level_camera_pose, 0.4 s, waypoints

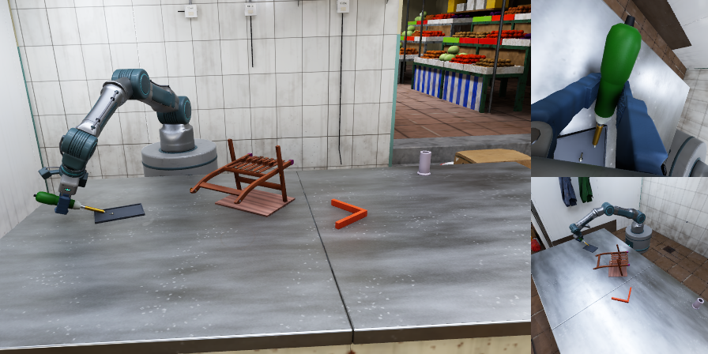R -642 481 1230, -48 81 33, -14 -44 89, 25. Base. Camera 534, -1 32 95, 100 3 0
R339620558452581533486456589025 B500500500

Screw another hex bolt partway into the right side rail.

R342620560454582535490456589000
